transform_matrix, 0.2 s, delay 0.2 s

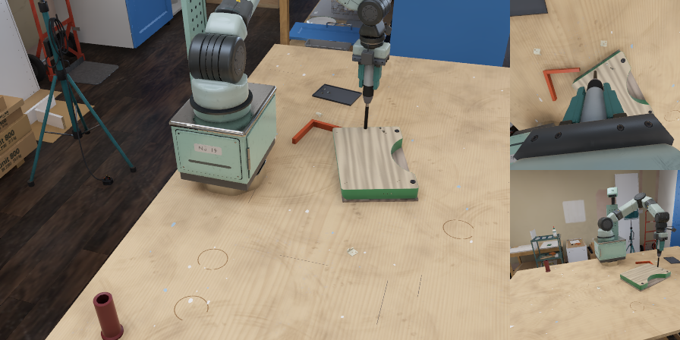R 328 290 955, 1 1 -100, 99 -10 1, 32. Camera 557 -1236 1749, -30 76 -58, 94 34 -5
matrix: 0.104 0.995 0.008 0.328 0.995 -0.104 0.007 0.290 0.008 0.007 -1.000 0.955; gripper: 0.032

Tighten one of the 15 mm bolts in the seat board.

matrix: 0.103 0.995 0.002 0.328 0.995 -0.103 0.001 0.290 0.002 0.002 -1.000 0.954; gripper: 0.000
